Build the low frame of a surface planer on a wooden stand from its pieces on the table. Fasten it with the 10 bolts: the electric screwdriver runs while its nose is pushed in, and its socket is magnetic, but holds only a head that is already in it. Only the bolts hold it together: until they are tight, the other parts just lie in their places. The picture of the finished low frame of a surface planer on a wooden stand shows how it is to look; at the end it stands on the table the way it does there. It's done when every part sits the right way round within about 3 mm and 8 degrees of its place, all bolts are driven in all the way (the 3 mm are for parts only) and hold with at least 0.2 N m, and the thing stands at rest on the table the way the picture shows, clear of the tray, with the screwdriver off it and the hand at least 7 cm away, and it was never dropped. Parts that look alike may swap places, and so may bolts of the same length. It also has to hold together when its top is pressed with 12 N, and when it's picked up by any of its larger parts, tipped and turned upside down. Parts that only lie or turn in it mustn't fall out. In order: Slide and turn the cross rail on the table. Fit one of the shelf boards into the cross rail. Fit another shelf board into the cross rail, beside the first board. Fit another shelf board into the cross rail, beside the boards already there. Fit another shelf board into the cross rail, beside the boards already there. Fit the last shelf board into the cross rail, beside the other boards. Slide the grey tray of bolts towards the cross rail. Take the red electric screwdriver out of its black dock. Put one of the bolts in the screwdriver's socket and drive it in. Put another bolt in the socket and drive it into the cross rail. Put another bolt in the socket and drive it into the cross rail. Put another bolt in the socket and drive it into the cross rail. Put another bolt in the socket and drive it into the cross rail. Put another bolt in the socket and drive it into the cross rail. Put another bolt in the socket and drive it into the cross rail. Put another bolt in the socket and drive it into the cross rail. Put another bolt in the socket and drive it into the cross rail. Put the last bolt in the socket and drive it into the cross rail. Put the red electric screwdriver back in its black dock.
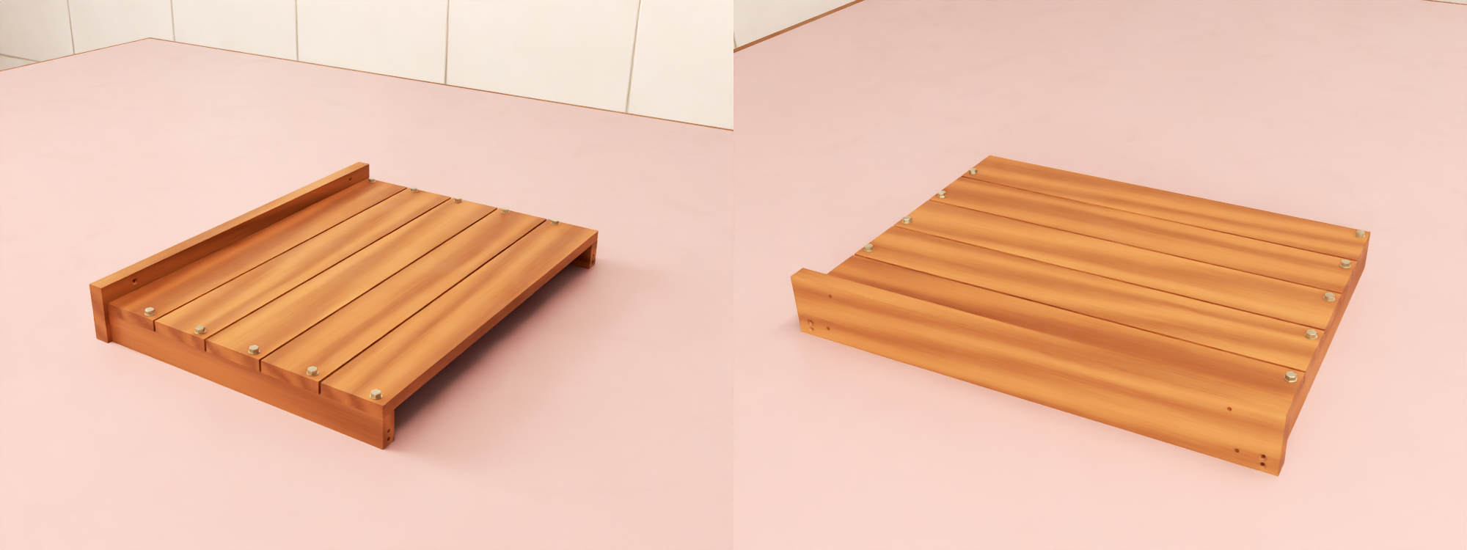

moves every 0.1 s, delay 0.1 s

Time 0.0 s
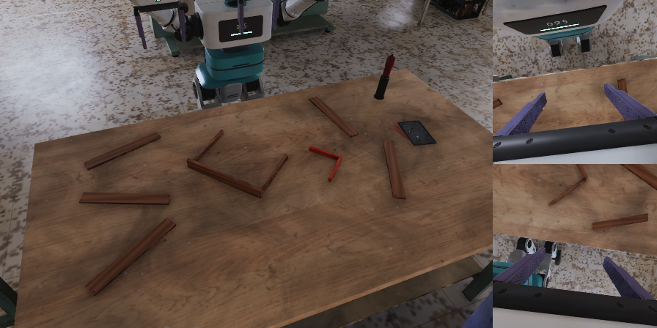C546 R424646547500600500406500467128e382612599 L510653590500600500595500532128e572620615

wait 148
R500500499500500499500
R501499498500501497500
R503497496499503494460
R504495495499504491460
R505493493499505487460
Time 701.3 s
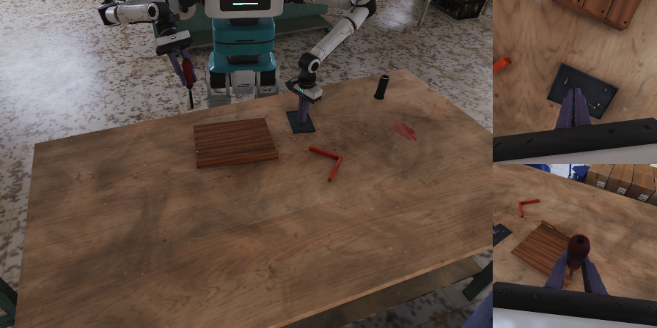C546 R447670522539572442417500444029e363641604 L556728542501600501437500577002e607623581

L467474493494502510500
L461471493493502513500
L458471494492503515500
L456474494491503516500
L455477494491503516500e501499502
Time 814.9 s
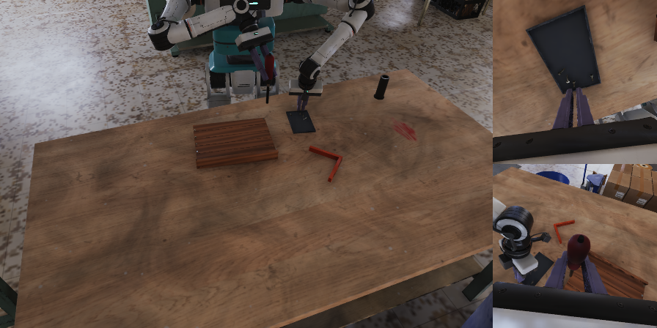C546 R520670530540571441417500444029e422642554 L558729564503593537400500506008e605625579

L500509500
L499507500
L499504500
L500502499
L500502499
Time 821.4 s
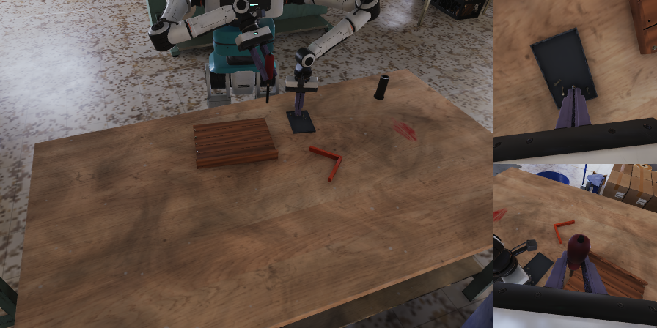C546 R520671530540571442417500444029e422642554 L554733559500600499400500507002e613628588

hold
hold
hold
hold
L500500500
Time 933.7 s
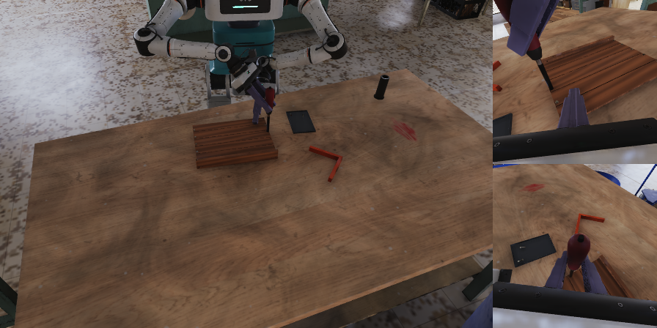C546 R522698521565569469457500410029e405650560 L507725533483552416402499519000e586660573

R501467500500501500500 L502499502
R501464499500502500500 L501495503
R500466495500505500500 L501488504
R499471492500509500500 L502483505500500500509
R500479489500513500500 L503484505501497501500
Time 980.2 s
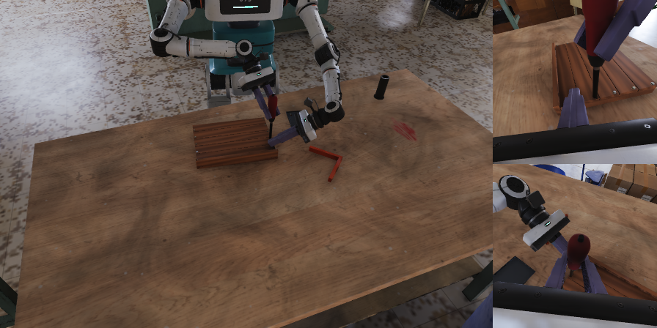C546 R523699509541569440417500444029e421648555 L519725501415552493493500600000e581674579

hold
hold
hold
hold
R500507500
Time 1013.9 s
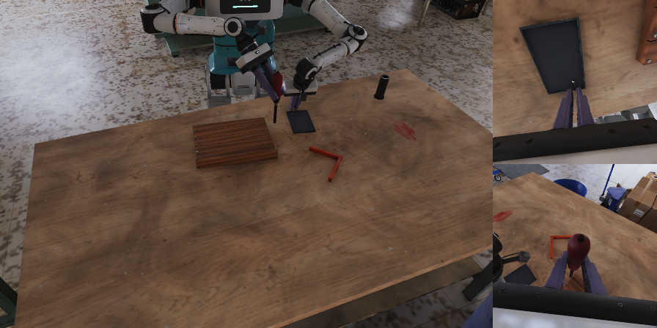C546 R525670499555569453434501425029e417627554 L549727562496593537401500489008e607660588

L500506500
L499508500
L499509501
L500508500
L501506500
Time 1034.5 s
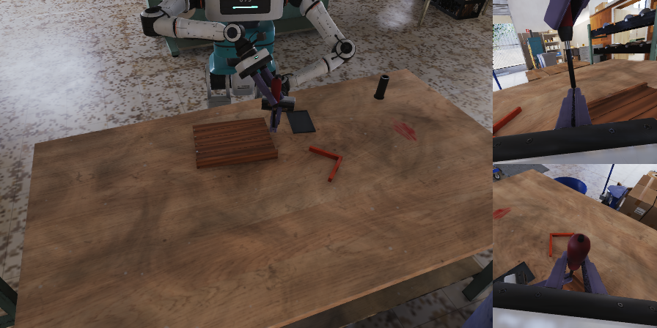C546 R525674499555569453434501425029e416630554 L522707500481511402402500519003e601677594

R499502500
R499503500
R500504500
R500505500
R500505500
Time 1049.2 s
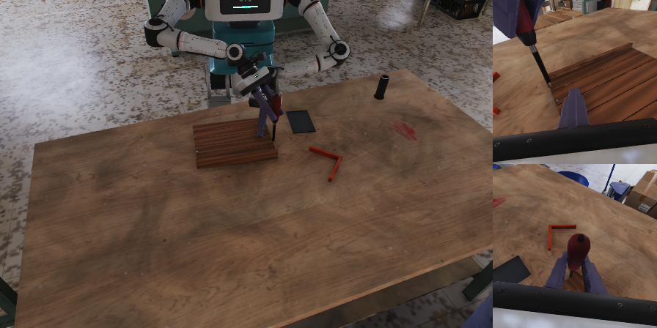C546 R526692499555569453435500424029e417639554 L511725511484552416402500519000e593675587

R499505500
R499505500
R500504499
R500503499
hold
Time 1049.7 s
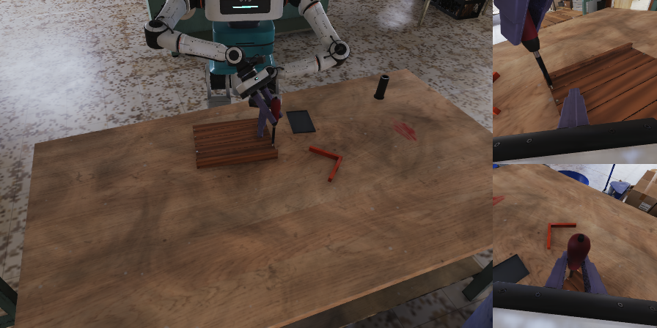C546 R525694499555569453435500424029e417640555 L511725511484552416402500519000e593675587

hold
hold
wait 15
R500501500
R500503500
R500504500
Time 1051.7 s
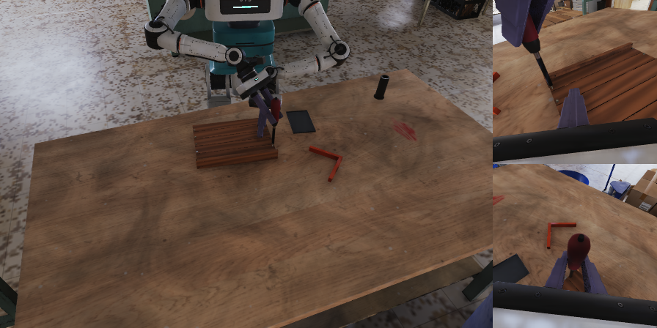C546 R525695499555569453435500424029e417641555 L511725511484552416402500519000e593675587

R500504500
R499503500
R499503500
R499505500500500501500
R500506500
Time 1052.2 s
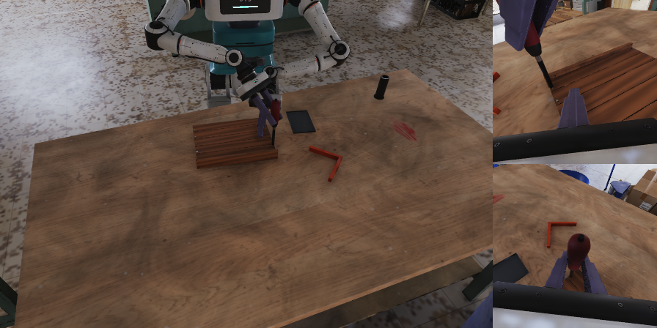C546 R525696499556568453435500424029e417642555 L511725512484552416402500519000e593675587

R499507500
hold
R499507500
hold
R499507500
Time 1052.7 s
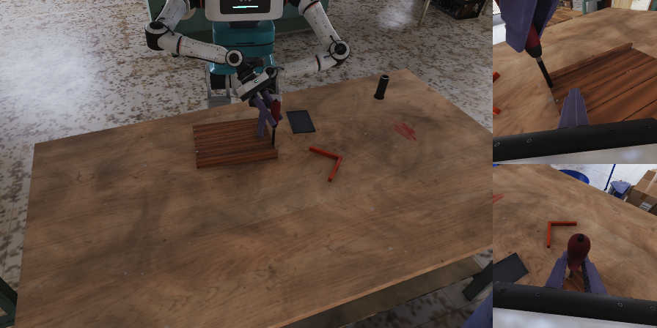C546 R525697499555568452435500424029e418642555 L511725512484552416402500519000e593675587

R499508500
hold
hold
hold
R499508499
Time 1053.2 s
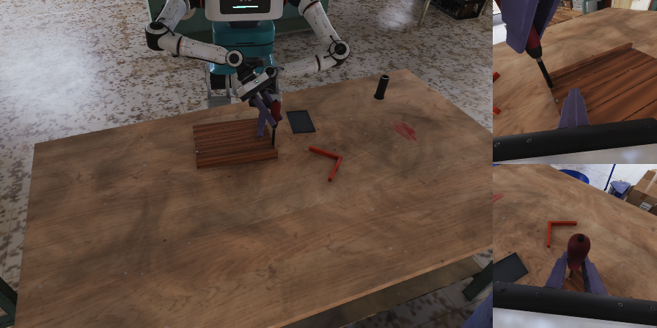C546 R525697499555568452435500424029e418642555 L511725512484552416402500519000e593675587

hold
hold
R499508500
hold
hold
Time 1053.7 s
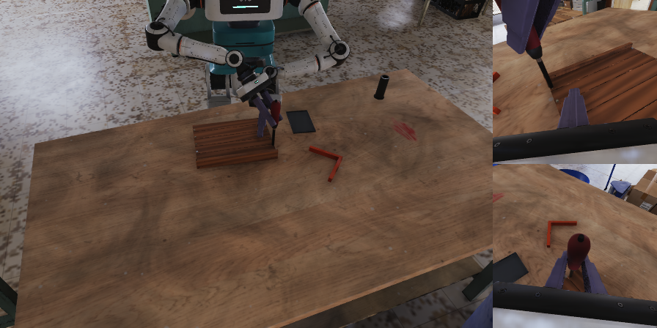C546 R526698499555568453435500424029e418642555 L511725512484552416402500519000e593675587

hold
R499508499
hold
R499508500
hold
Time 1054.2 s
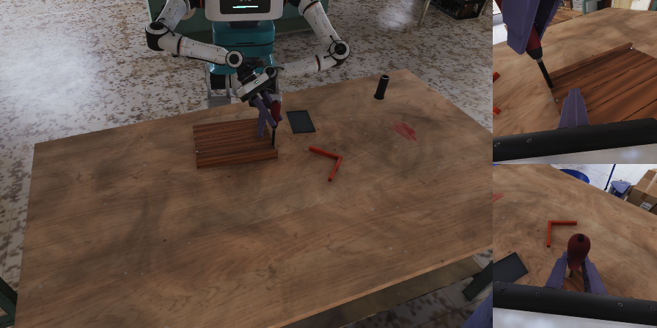C546 R526698499555568453435500424029e418642555 L511725512484552416402500519000e593675587

hold
R499508499
hold
hold
R499508500
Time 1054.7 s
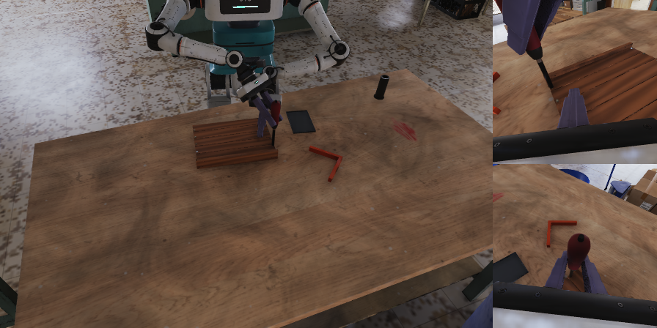C546 R526698499555568453435500424029e418642555 L511725512484552416402500519000e593675587

hold
hold
hold
hold
hold
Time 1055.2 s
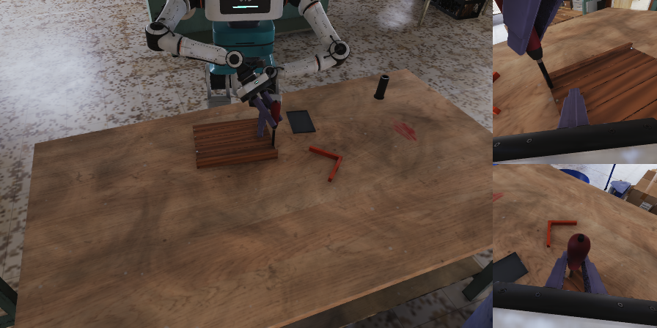C546 R526698499555568452435500424029e418642555 L511725512484552416402500519000e593675587

hold
hold
hold
hold
hold
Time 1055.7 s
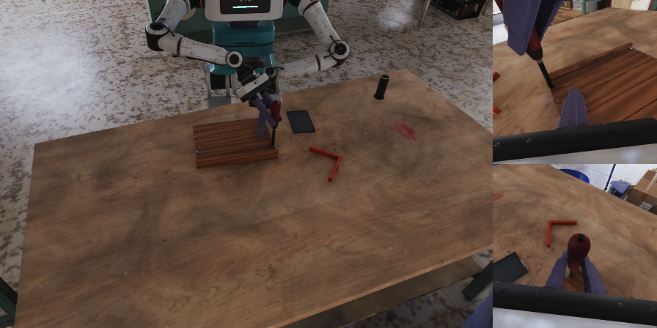C546 R526698499555568452435500424029e418642555 L511725512484552416402500519000e593675587

hold
R499508499
hold
R499507500
hold
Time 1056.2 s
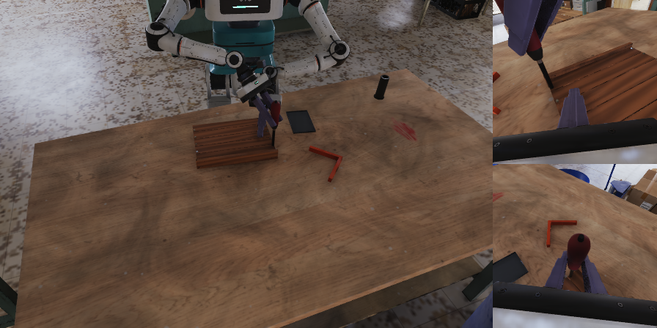C546 R526698499555568453435500424029e418643555 L511725512484552416402500519000e593675587

hold
hold
R499508499
hold
hold
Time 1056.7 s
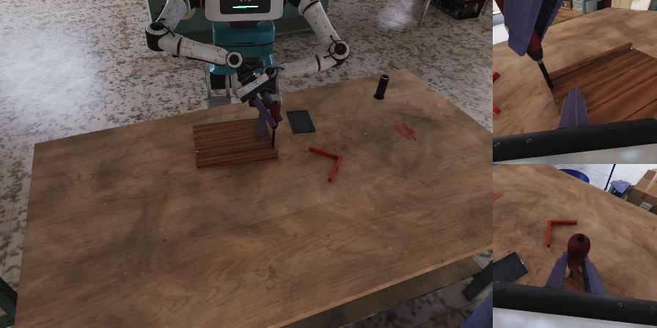C546 R526699499555568453435500424029e418643555 L511725512484552416402500519000e593675587

hold
R499508500
hold
hold
hold
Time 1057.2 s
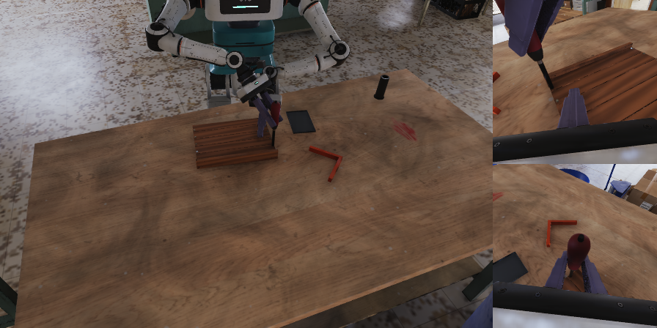C546 R526699499555568452435500424029e418643555 L511725512484552416402500519000e593675587

hold
hold
R499508500
hold
hold
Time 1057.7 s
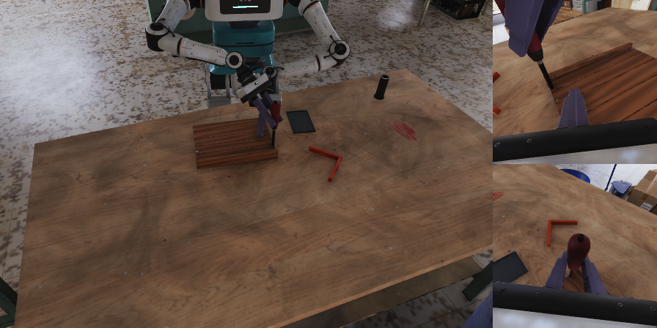C546 R526699499556568453436499423029e418643555 L511725512484552416402500519000e593675587

hold
hold
hold
hold
hold
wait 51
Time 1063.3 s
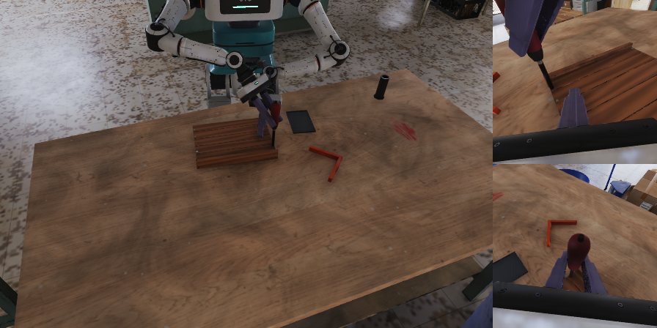C546 R526699499555568452435500424029e418643555 L511725512484552416402500519000e593675587

hold
R499506500
R499504500
R499500500
R499496500
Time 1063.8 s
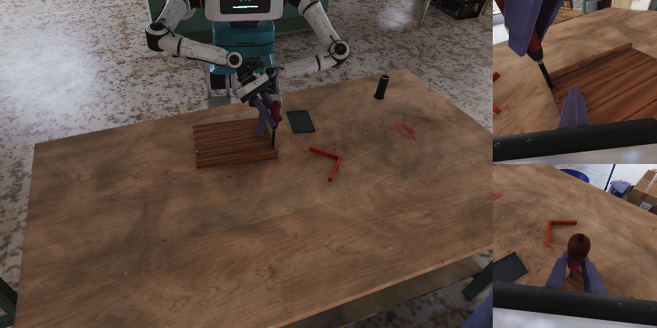C546 R526699499555568452435500424029e418643555 L511725512484552416402500519000e593675587

R498489500
R498481500
R500476501 L500499502
R502479501 L500496503
R501482500 L501490504
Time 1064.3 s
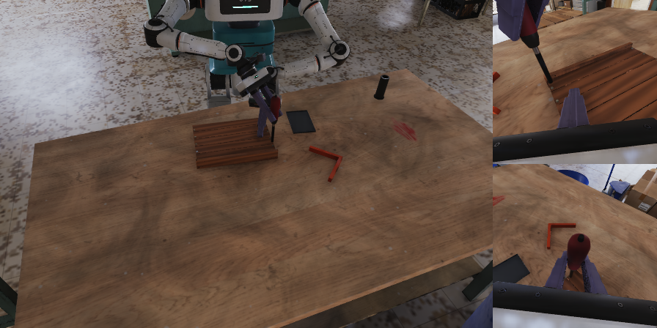C546 R525692499555569453435500424029e417638554 L511725512484553417402500519000e593675587

R500487500 L501485504
L500484504
R500498500 L500486504
L500490503
L500494502
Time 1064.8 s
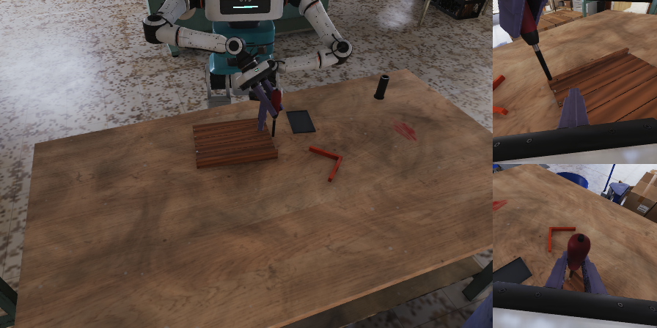C546 R525686499555569453435500424029e417635554 L511718514484553417402500519000e595673586

hold
hold
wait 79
R499498500 L501500501
R497495501500502499500 L505499502502499500500
R493490501500505499500 L512497503504499499500
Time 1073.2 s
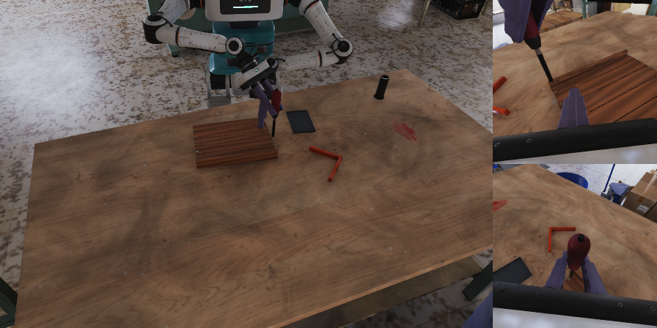C546 R525686499555569453435500424029e417635554 L511716515484553417402500519000e596672586

R487483503500508500500 L523495507507499499500
R481478504500511500500 L533493512510498500500
R479476504500512500500 L542490514513497500500
R479478503500511500500 L546488513514496499500
R484483502500508500500 L546489513515496499500
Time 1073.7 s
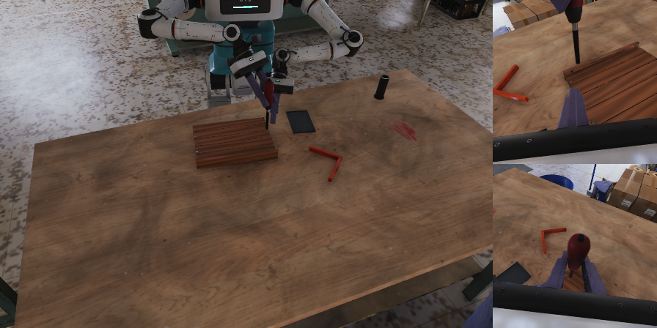C546 R517677501547569444423500436029e413631555 L526713519487565425401498515000e607664590

R490489501500506500500 L546489513515496499500
L545490515515496499500
R499498500 L544491516515497499500
L543490516515497499500
L542489516515496499500
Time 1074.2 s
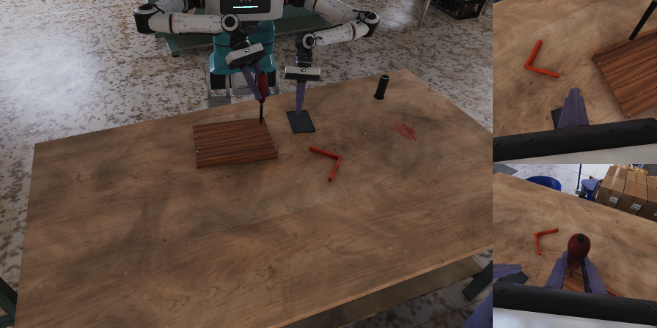C546 R512672501541569440418500443029e411628556 L551707527493584446400497508000e621649601

L542488518515496499500
L544488519515496500500
L545487518515496500500
L544488517515496499500
L544488516515497499500
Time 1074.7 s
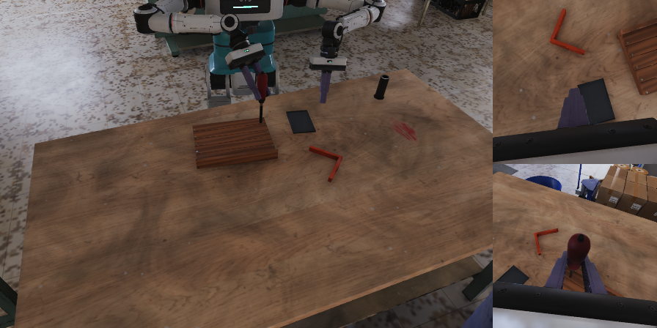C546 R512672501541569440418500443029e411628556 L575701536497595470400497500000e628640612

L544488516515497499500
L540489514514497499500e501491502
Re501502500 L534491512511497499500
L524494508508498499500e500496499
L515496505505499499500
